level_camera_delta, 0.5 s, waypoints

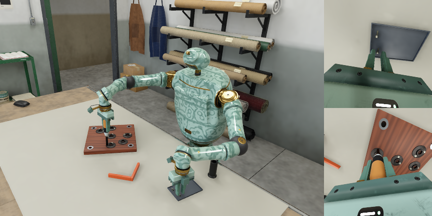R -299 717 1252, -1 100 -1, -66 0 75, 31. L 118 834 882, 0 100 0, 91 0 42, 17. Base. Camera 863, 2 42 91, 100 -4 0

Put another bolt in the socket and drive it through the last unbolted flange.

R500507501501500499469 L494496509500500500495
